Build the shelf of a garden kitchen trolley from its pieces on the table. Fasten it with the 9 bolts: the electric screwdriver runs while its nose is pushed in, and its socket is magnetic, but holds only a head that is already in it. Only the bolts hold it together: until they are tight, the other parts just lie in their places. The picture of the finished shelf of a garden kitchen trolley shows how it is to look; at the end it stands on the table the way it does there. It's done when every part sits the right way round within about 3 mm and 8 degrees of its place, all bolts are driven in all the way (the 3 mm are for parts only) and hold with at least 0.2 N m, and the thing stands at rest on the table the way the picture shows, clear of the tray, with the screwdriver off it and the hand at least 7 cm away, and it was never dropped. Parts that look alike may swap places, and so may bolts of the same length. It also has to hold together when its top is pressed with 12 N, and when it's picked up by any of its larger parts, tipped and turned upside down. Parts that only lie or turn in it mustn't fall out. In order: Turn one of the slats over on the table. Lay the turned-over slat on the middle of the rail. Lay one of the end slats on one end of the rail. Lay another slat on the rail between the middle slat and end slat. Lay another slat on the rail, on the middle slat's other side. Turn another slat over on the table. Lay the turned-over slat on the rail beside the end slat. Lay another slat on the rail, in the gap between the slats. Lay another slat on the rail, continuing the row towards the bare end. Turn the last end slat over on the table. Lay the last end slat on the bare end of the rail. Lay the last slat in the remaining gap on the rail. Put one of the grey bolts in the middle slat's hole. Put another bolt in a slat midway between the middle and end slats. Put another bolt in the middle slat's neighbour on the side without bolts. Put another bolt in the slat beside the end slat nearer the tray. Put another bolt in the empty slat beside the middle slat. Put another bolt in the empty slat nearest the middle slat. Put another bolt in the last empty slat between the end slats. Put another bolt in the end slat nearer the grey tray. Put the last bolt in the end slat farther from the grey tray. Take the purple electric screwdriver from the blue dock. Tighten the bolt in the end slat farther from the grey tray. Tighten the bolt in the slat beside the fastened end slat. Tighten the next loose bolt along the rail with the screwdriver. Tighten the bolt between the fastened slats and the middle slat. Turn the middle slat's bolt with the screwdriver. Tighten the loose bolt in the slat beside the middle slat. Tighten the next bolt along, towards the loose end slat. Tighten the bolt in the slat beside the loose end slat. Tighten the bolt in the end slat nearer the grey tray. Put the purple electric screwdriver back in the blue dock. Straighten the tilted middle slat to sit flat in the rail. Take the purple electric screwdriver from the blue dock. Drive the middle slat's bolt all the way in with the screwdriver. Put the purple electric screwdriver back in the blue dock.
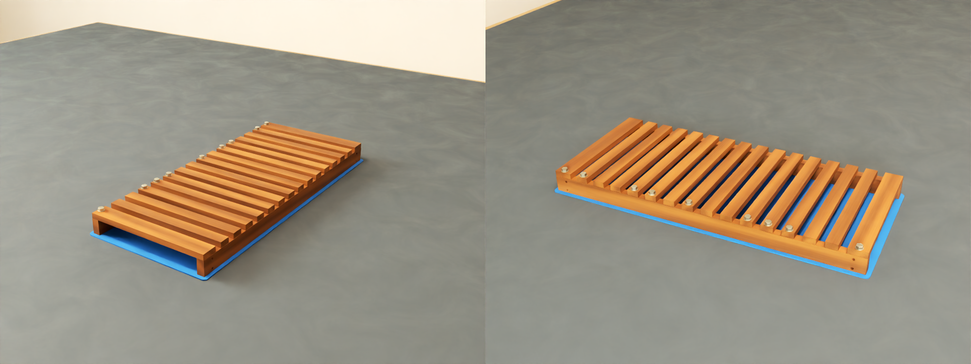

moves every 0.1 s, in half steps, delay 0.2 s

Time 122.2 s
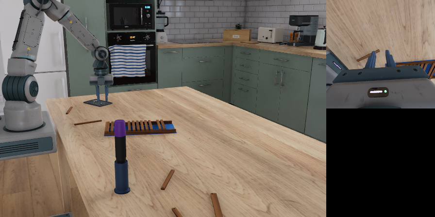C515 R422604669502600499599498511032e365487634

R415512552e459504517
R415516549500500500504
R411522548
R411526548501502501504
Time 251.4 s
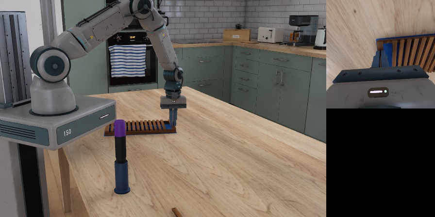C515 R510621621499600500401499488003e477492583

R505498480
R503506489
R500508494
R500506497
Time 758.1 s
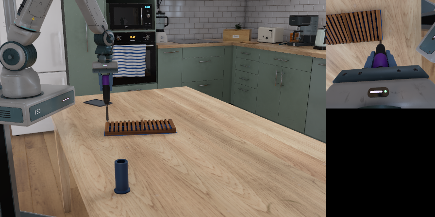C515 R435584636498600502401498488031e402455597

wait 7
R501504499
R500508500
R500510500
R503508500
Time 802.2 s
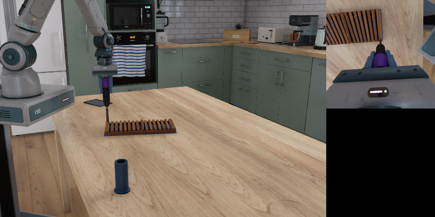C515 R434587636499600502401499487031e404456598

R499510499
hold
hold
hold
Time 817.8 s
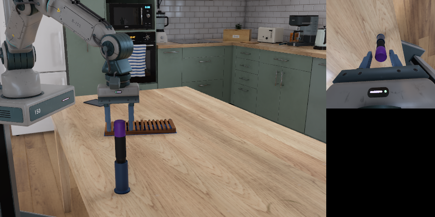C515 R469575485499600503401499488050e400485528

R500434500
R503454500
R501474501
R500488500
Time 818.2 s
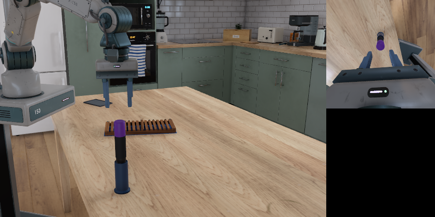C515 R468561485499600503401499488050e399480531

hold
hold
hold
hold
hold
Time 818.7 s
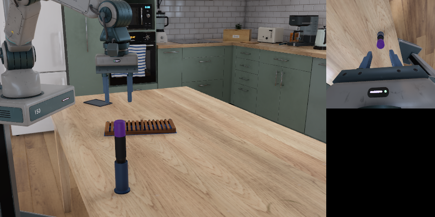C515 R468559485499600503401499488050e398480531

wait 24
R500502508500504500500
R502504521500510500503
R504504540500520500500
R504504559500530500500
R503506581499540499500
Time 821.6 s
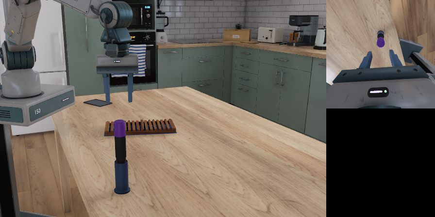C515 R469560489499600503400499496050e398478533

R504510598500548500497
R504512603500554500500
R505514599500556500500
R505514599500556500500
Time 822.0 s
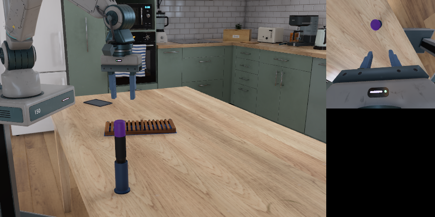C515 R470562509500600503404500529047e398469544

R505514602500558500497
R504516600500560500500
R503520599501562501500
R501524595501562501500
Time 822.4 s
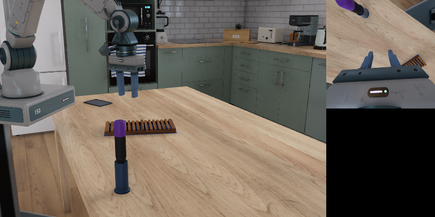C515 R472565530502600502425500566044e400462556

R501526592500562500500
R502528590500562500500
R505530588501562501497
R505534585501562501507
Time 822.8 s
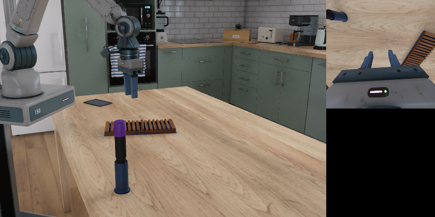C515 R473571550503600501462500593044e403460567

R505538582500562500500
R505538582500562500500
R506540580501562501500
R505544579501562501500
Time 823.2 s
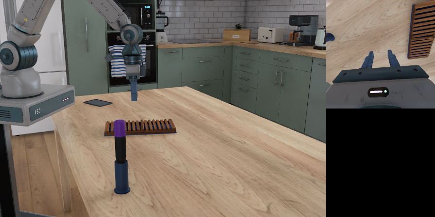C515 R474579568503600501507499600041e409461577

R501548581500562500496
R501550581500560500500
R502552582500562500497
R505554582500562500500
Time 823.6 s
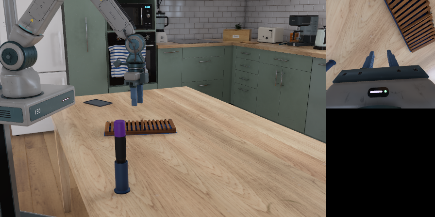C515 R475589585502600500550499587037e417464588

R504554583500562500500
R502554582500562500500
R502554579501562499500
R503556575501558499500
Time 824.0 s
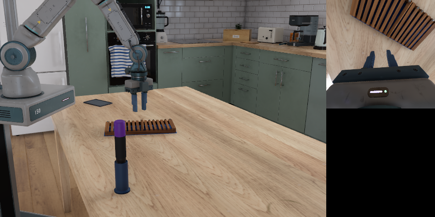C515 R477600602501600499583499555034e424471603

R503556569501552499500
R503552555500542500500
R501544540500530500500
R502530521501518499500
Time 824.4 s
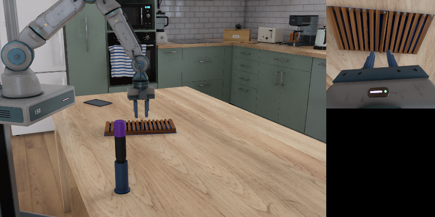C515 R477612616501600499598499520034e429480616

R500518508
R501510501
R500504500500500500500
hold
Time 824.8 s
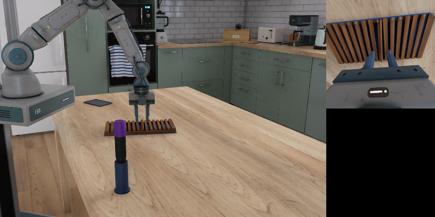C515 R478617619502600499599499512034e431483619

R500498500
hold
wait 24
R500500500500500500492
R500502494
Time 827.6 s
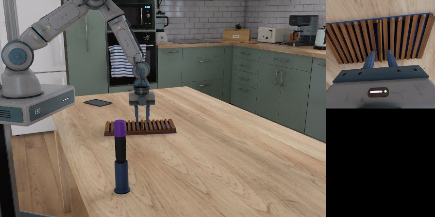C515 R478617619501600499599499512034e431483619

R498502487500500500484
R498504479
R498506473500500500496
R498508473
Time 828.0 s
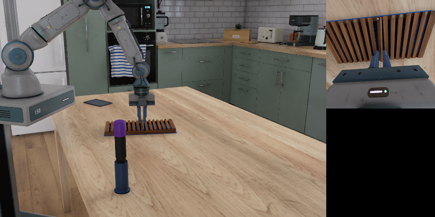C515 R477617617502600499599499512010e432483617

R499508477
R501506484
R500506492
R498504496
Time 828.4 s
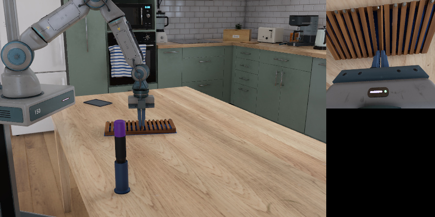C515 R477619612501600499599499512003e433484614

hold
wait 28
R500502500
R500504500
R500504500
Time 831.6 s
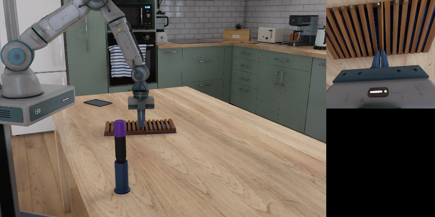C515 R477620612501600499599499512003e433484614

hold
R501502499
hold
R503502500
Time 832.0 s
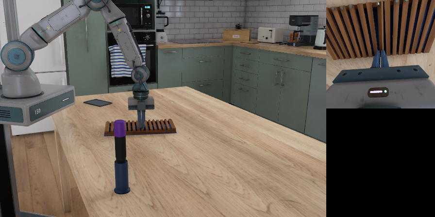C515 R477620612502600499599499512003e434485614

hold
R503502500
R503502500
hold
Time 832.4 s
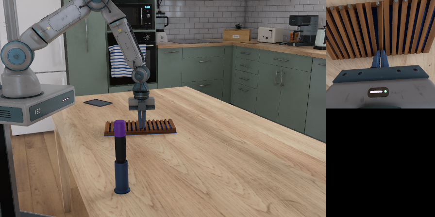C515 R478621612501600499599499512003e434485614

R501502501
R501502501
hold
R501502499
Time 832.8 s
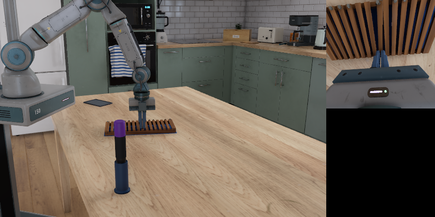C515 R478621612501600499599499512003e434486614

hold
R501502499
hold
hold
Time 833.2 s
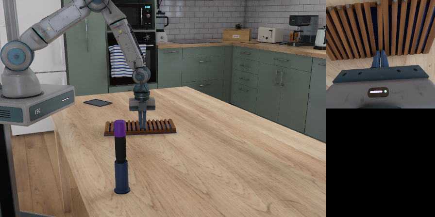C515 R478621612501600499599499512003e435486614

hold
hold
hold
hold
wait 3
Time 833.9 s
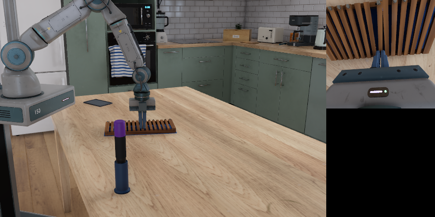C515 R478621612501600499599499512003e435486614

hold
hold
hold
hold
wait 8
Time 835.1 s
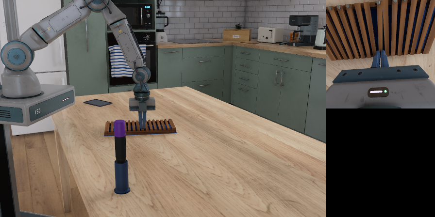C515 R478621612501600499599499512003e435486614

hold
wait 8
R501502499
hold
hold
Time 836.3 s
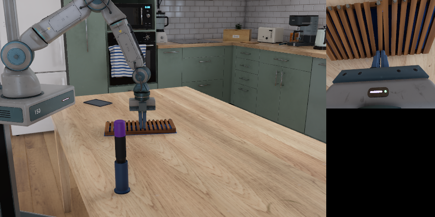C515 R478621612501600499599499512003e435486614

hold
hold
R501500499
R501498499
R500496500
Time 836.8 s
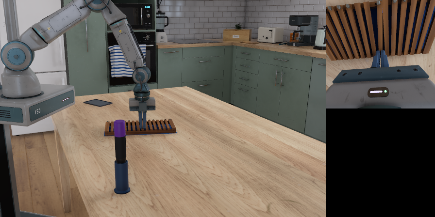C515 R478621612501600499599499512003e435486614

R497492503500500500506
R499490507500502500500e496492496
R499490513500504500512
R502492518500506500500
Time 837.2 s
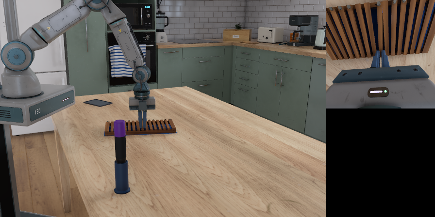C515 R478620612501600499599499511008e434485614

R501494520500506500504
R499496516500506500500
R499498507
hold
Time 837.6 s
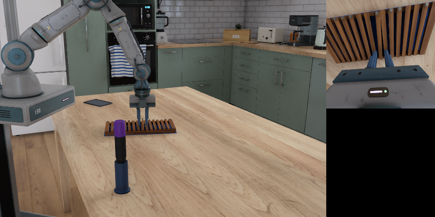C515 R478618616501600499600499507021e433484616

hold
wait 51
R500500500500500500503
R500502494
R500504486500500500494
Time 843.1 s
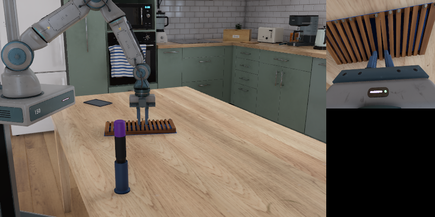C515 R478618616501600499600499507021e433484616

R501508479500502500500
R502510477
R501510484
R501508493
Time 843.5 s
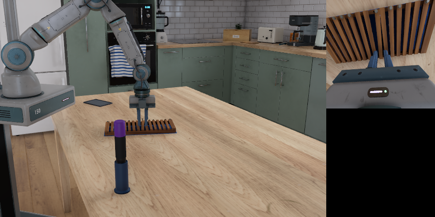C515 R478620613501600499600499506018e434485614

R500506497
R501504499
R499504499
hold
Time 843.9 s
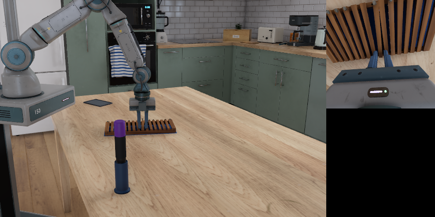C515 R479621612501600499600499506018e435486613

hold
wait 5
R500500500500500500492
hold
hold
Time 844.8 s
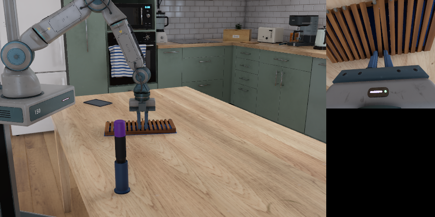C515 R478622611501600499600499506018e435486613

R500500500500500500497
hold
hold
hold
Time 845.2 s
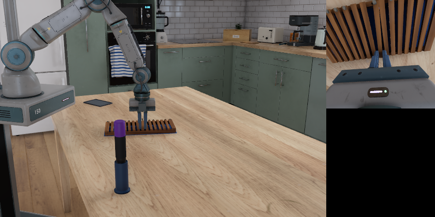C515 R478622611501600499600499506011e435486613

hold
hold
hold
hold
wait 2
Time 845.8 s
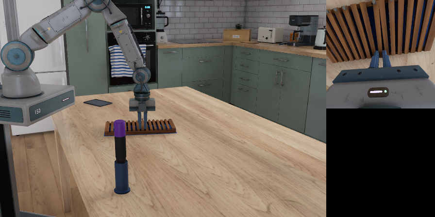C515 R478622611501600499600499506011e435486613

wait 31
R501498501
R501498501500498500500
R501498501500496500500
R499500501500492500500
R499500501500490500500
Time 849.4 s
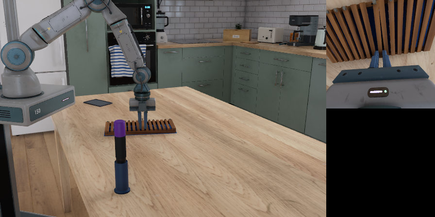C515 R479621612501600499600499507011e435486613

hold
hold
hold
hold
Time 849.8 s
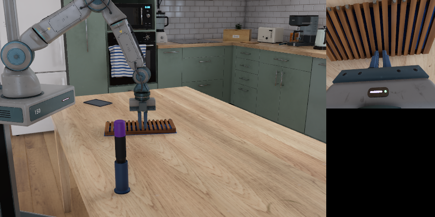C515 R479621612501600499599499511011e435486613

hold
hold
hold
hold
